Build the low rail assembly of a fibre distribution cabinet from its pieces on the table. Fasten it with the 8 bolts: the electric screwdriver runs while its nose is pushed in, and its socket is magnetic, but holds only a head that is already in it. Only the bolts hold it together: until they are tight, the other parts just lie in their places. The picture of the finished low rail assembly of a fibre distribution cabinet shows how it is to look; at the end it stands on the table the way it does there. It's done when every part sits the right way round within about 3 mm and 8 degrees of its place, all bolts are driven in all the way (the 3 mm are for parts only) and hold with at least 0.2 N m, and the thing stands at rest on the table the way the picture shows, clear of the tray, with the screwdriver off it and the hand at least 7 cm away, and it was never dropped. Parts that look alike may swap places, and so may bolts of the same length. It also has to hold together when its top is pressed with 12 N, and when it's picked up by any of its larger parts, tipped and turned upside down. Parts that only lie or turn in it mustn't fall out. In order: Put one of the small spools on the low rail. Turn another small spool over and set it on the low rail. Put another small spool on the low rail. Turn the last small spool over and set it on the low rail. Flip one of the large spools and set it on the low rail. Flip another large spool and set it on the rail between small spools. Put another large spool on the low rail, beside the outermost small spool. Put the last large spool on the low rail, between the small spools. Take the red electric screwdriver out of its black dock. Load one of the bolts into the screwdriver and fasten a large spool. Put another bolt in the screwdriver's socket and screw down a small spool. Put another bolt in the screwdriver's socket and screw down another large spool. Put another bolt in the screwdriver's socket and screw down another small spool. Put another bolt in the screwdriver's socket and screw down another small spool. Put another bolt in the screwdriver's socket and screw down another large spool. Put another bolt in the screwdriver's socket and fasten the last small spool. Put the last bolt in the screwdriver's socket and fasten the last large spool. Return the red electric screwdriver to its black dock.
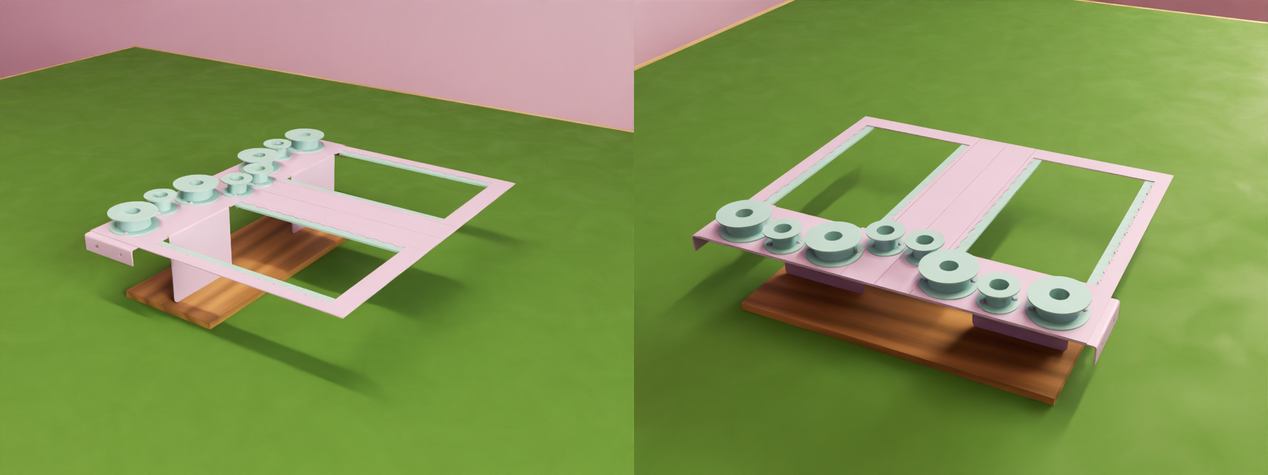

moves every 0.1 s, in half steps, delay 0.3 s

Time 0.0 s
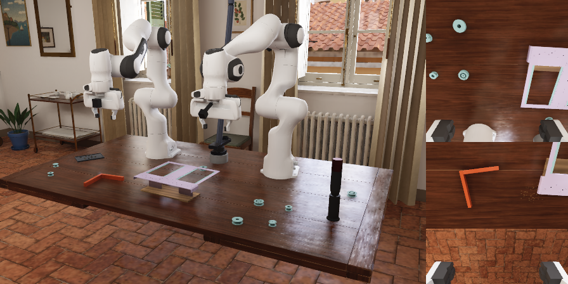C515 R386584671500600500588499453080e424499780 L507584610500600500412500548080e580499699

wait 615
R500500500500500500464 L500500500500500500464
R495504503500502500500 L504506499500502500500
R486508512500506500500 L512514499500506500500
R473518521500514500500 L527526496500514500500
R460528530500522500500 L541540496500520500500
R449540542500528500500 L556554493500526500500
R440546550500532500500 L565564492500532500500
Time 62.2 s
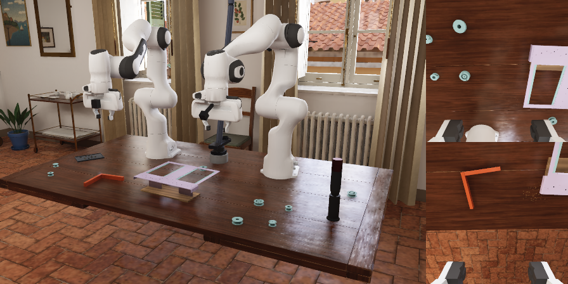C515 R381587674500600500585499447044e424499780 L511588609500600500416500554044e581499699

R433550555500534500500 L571570491500534500500
R431552554500536500500 L572572495500536500500
R429554555500536500500 L573570494500536500500
R427554557500536500500 L574568491500534500500
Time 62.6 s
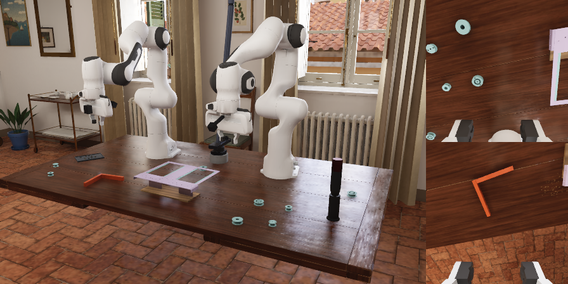C515 R370596683501600500572499431044e422499781 L523600608500600500429500570044e582499698

R427554557500536500500 L573570489498534501500
R430552557499534503500 L569572492498534501500
R430552557501534502500 L568572493499532498500
R428552558501536502500 L566570491499528498500
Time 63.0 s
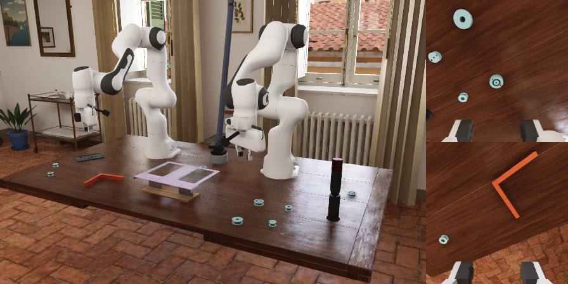C515 R355607695501600499550499414044e418500778 L538615606499600500451499587044e583499694

R430554557500536500500 L569570492500522500500
R434556557498534501500 L573572494500514500500
R434556557501532502500 L573572494500508500500
R436556558501530502500 L570572493
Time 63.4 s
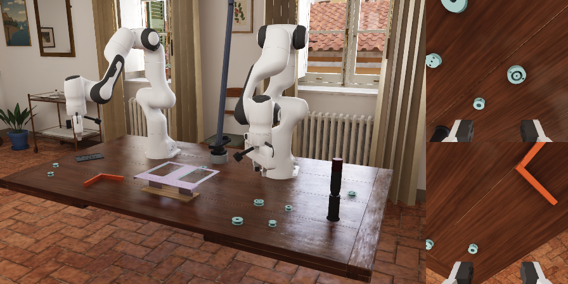C515 R339619707501600499526499403044e411501774 L553630604500600501471499596044e580501685

R434556559500524500500 L566572494
R434554559498516501500 L562570495
R433550558499510503500 L554562495
R432548553 L543552495
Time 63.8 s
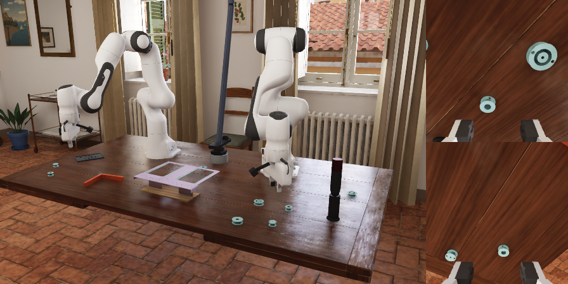C515 R324632721501600499503499400044e402505767 L570647602499600501475499597044e576505672

R427550552 L527538496
R425556553500500500500 L514526500
R426556551 L506514501
R428552547 L501508502
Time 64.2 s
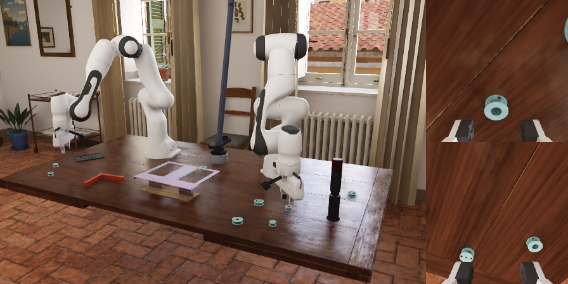C515 R311642732500600499500499400044e390511762 L577657601499600501475499597044e575511660

R440544540
R456542532 L500502500
R473532521
R488524511 L500500500
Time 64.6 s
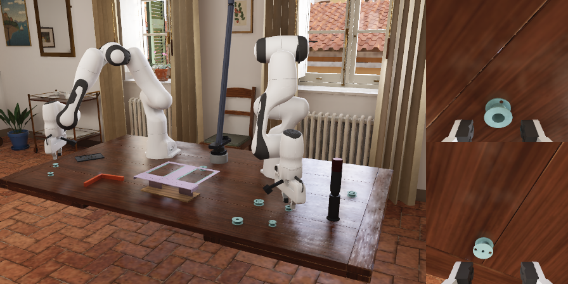C515 R296653742501600499500499400044e376521760 L578659602499600501474499597044e575512658

R498512504
R503510501
hold
hold
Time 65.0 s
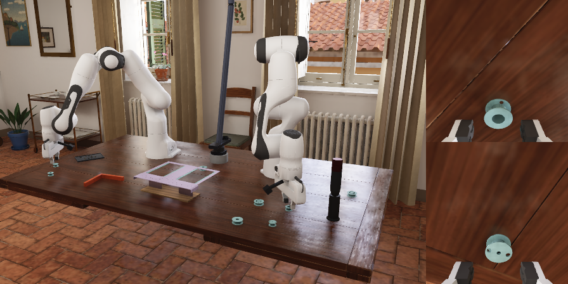C515 R292659745500600499500499400044e372525760 L578659602499600501474499597044e575512658

hold
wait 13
L500500500500502500500
L499502503500506500500
L499506503500508500500
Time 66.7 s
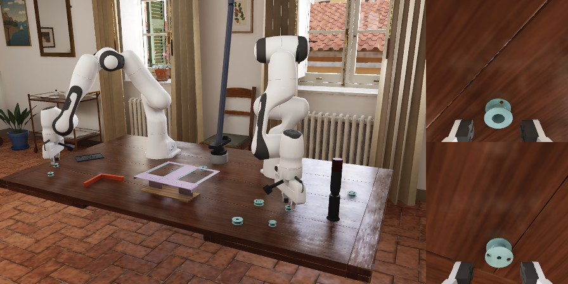C515 R292659745500600499500499400044e372525760 L578659602499600501474499597044e575512658

L501510502500508500500
L500514500500506500500
L500514500
L500512500
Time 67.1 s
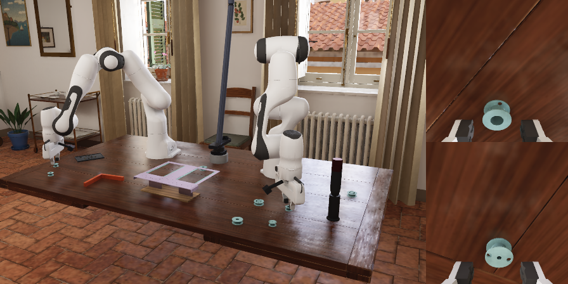C515 R292659745500600499500499400044e372525760 L578660602499600501480499598044e575513657

L502508499498500501479
L500504500
hold
hold
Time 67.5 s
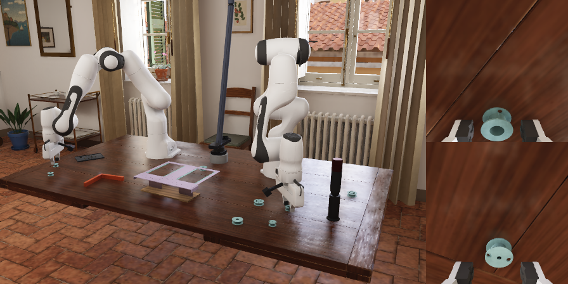C515 R292659745500600499500499400044e372525760 L578663602499600500481499598044e576515654

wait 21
L500498500
L500496500
L500492500
L498488501
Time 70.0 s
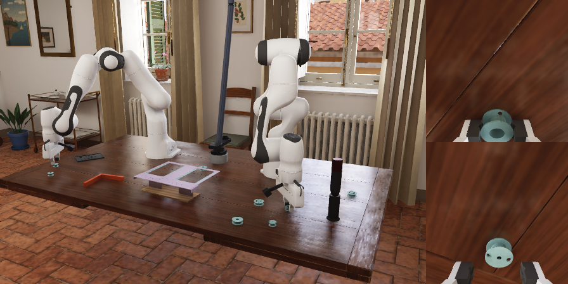C515 R292659745500600499500499400044e372525760 L578663602499600500481500598027e576515654

L492480503
L482472505
L463466510
L444464514
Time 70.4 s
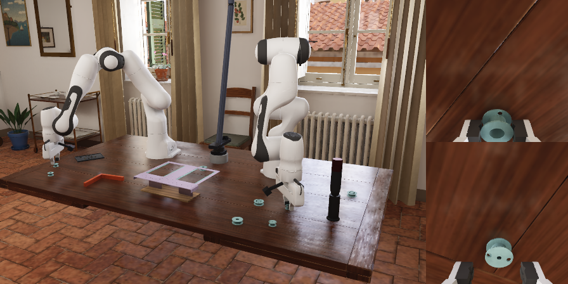C515 R292659745500600499500499400044e372525760 L578661602499600500480500598027e576513657

L426464519
L411466522
L402472523
L399478525502500499500
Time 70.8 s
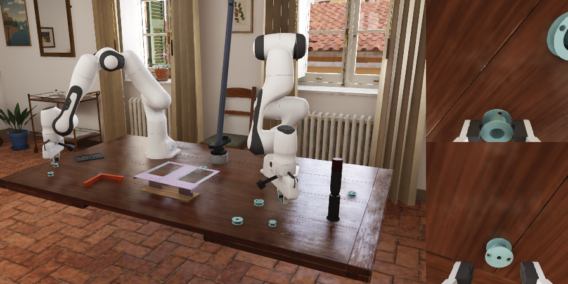C515 R292659745500600499500499400044e372525760 L568653604499600500480500598027e573508666

L397482526
L398484524
L398482521499498503500
L401480521
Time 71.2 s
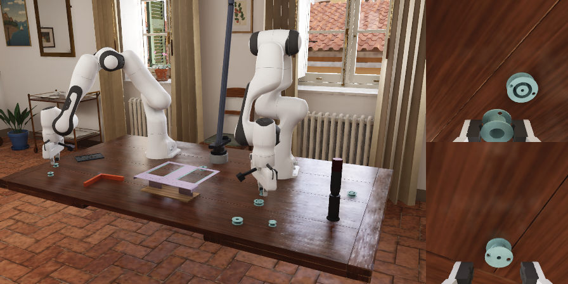C515 R292659745500600499500499400044e372525760 L548648610500600500480500598027e569506673

L401478521500498500500
L403478525500496500500
L401476526500496500500
L401476526501496502500
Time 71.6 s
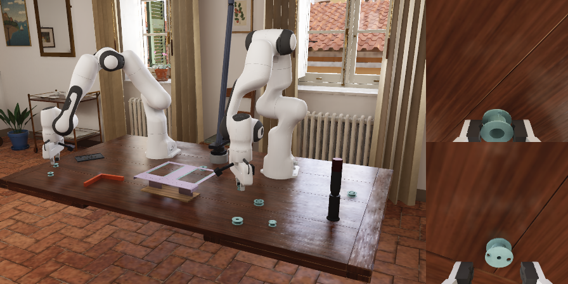C515 R292659745500600499500499400044e372525760 L523643615500600500478500598027e564505677

L400480527
L399484525500496500500
L396490525500496500500
L395494523500496500500
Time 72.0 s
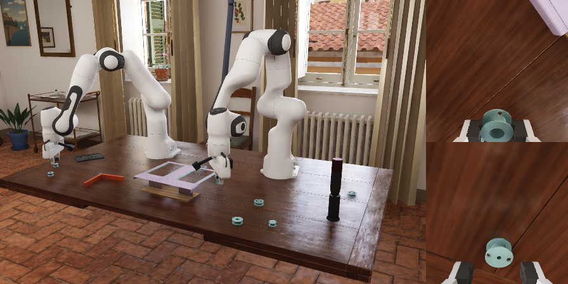C515 R292659745500600499500499400044e372525760 L502639621500600500475500597027e560506679

L398496524
L409498523499498503500e456520503
L430502518499496503500
L451506514
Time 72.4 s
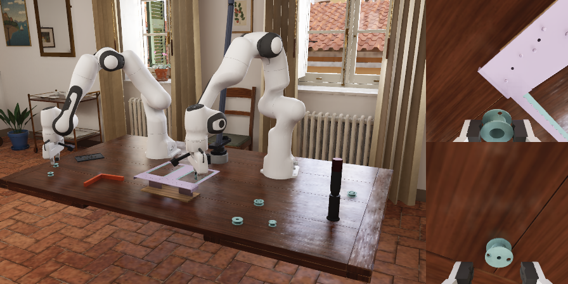C515 R293659745500600499500499400044e372525760 L483637625501600500472500596027e551510678

L474512508
L489512502
L497510499
L499506498
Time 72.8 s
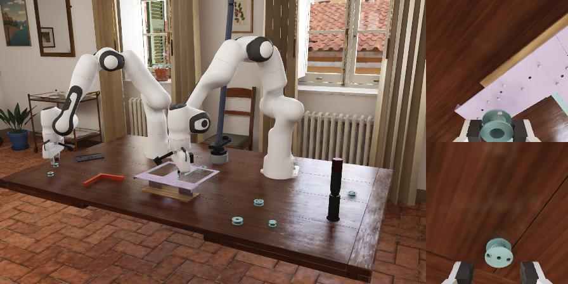C515 R293659745500600499500499400044e372525760 L469638629500600500470500595027e544513679

hold
hold
hold
hold
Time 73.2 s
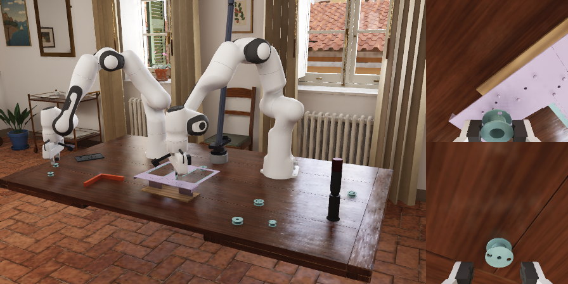C515 R292659745500600499500499400044e372525760 L468640629500600500470500595027e543514678

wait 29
R500502500 L500502500
R501506497 L500506500
R502510496 L500512500500498500500
R503512498 L500518500
R502514499 L500520500
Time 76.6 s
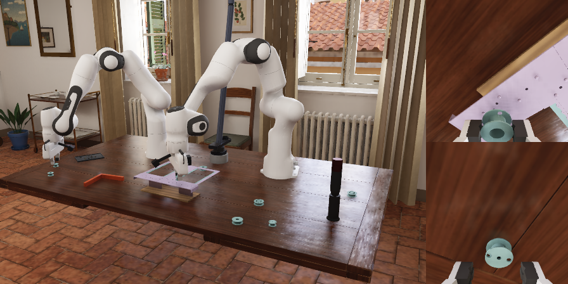C515 R293659745500600499500499400044e371525760 L468640629500600500470500595027e543514678

R500514500 L500518500
R498510501 L500514500
R498506501 L500510500
R500504500 L500506500
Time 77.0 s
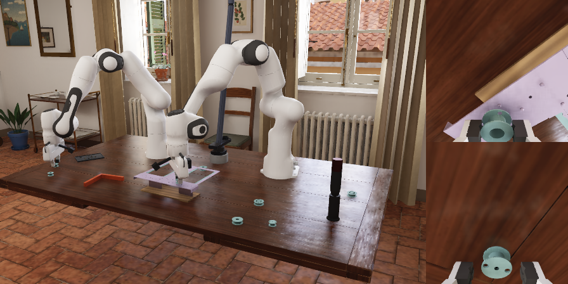C515 R293662745500600499500499400044e370527759 L468644629500600500469500595027e541516677

R502502499500500500479 L500504500500500500515
L500502500500500500508
R500500500
hold
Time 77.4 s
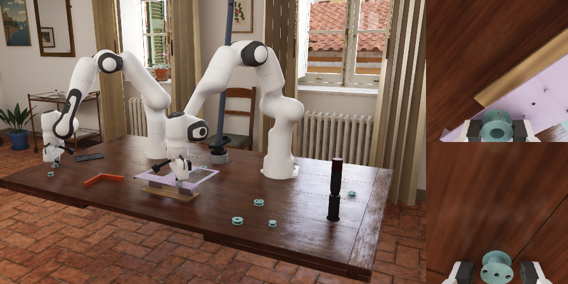C515 R293663745500600499500499400033e370527759 L468646629500600500469500595031e540517676

hold
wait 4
Le509500484
hold
hold
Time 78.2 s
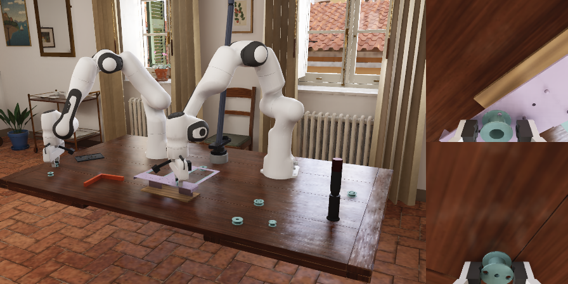C515 R293663745500600499500499400027e370527759 L468646629500600500469500595035e540517676

hold
hold
hold
hold
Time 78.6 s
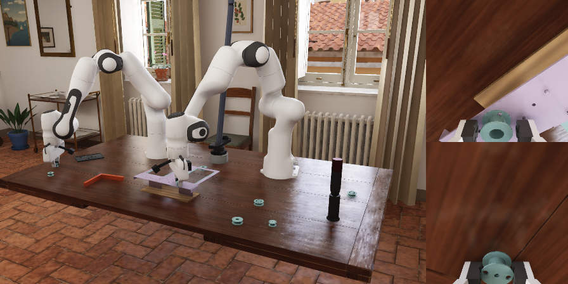C515 R293663745500600499500499400027e370527759 L468646629500600500469500595035e541517674

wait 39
R500498500 L501496502
R500496500 L501490502
R500492500 L500482500
R502488499 L498476501503500501500
R507480496 L490468507508498504500
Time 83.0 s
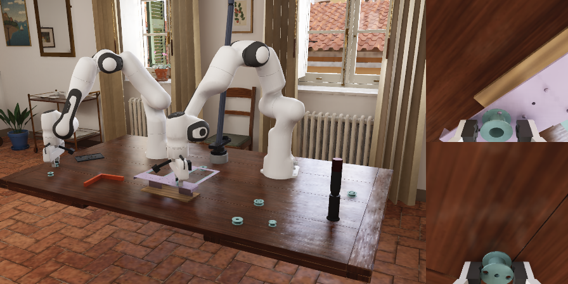C515 R293663745500600499500499400027e370527759 L468645629499600500469500595035e542516675

R517472489 L476462514515496512511
R533462480 L461460524527492518500
R549460469 L448464533538490525500
R564460459 L433464540550488531500
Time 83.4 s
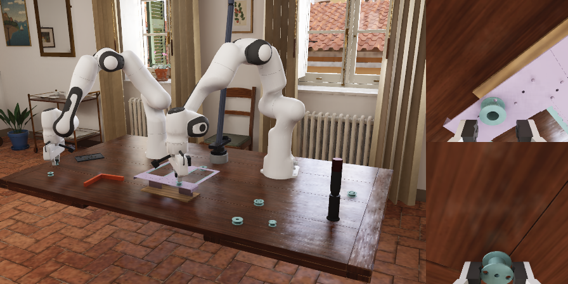C515 R294659744500600499500499400027e373524759 L466638631495600506468493594035e545514675

R574464452 L425464546559488537500
R578470447 L422462548562488538500
R581476445 L422458548562488538500
R584476443501498497500 L421456551564488537500
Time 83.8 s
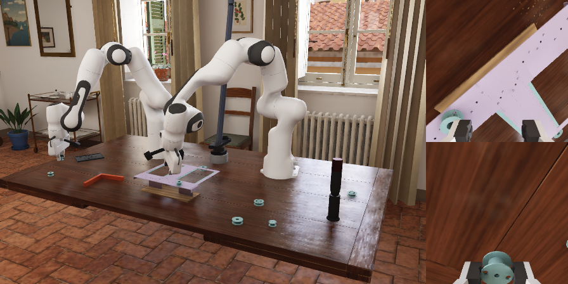C515 R309649734499600499500499400027e384516759 L451630641470586542467449580046e547515670

R584472443498496497500 L424458552566490537500
R586472444494488495500 L424458552567492534500
R585472447487480492500 L428456544566494533500
R583470448479468487500 L435458539559496530500
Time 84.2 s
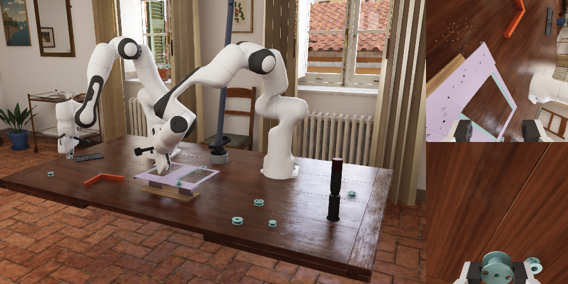C515 R325645724500600499501499400027e395509760 L436621651450554568478416550046e546522659

R581470448471458486500 L447466529550496524500
R577472450465450485500 L461476521536498517500
R577472450461446485500 L476488511522498511500
R576470451456444489500
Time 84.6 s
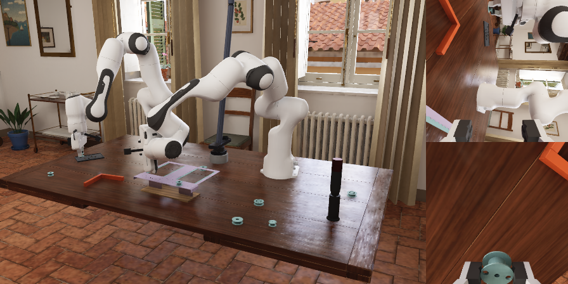C515 R343639712508599486522484404027e403505766 L422613659441511580496401510046e542535649

R577470453452446494500
R576472451449448496500
R575472447448450499500
R572474449448452502500
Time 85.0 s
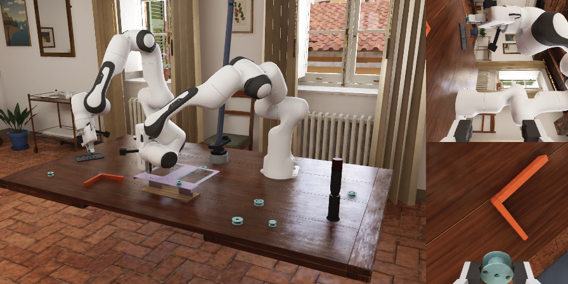C515 R360633702526589463555455430027e410502769 L419611661440500580501400500046e541539646

R571476452443456505500
R571476452440460507500
R570474450439462510500
R570470450437466511500
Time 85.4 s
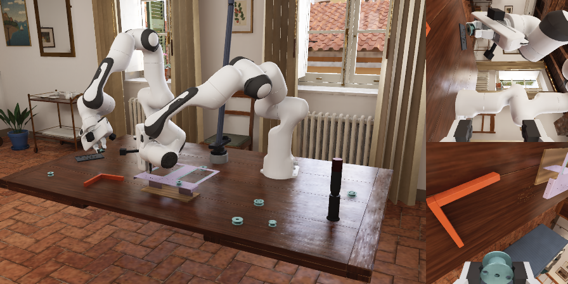C515 R376627691541572444574438475027e412501770 L419611661440500580501400500046e541539646

R570468450436470512500
R572468449434474516500
R572470449433478519500
R571470455433482519500
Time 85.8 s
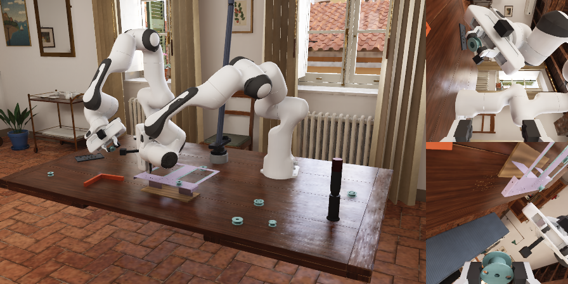C515 R391621681553547429580444523027e413502769 L419611661440500580501400500046e541539646

R568472458433486519500
R561474461439492517500
R547478466449494513500
R534484475464496507500
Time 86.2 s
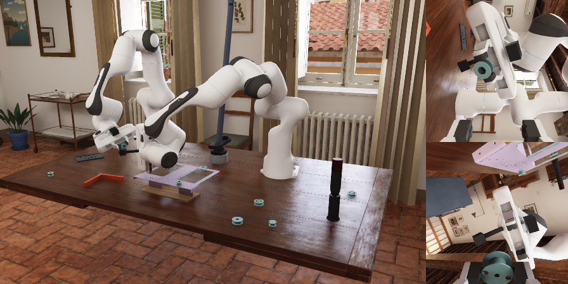C515 R407615671559519422580476555027e411503764 L419611661440500580501400500046e541539646

R520492484477498506500
R509496492
R501500497496502501500
hold
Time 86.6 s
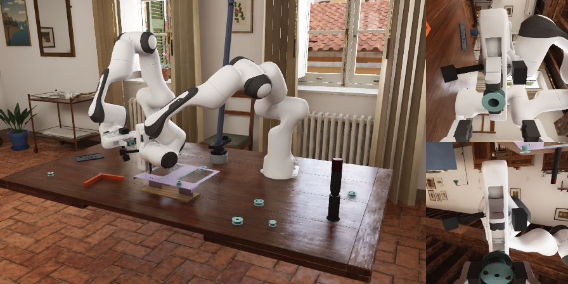C515 R415611666561502421579499561027e409505759 L419611661440500580501400500046e541539646

hold
R500500500
hold
hold
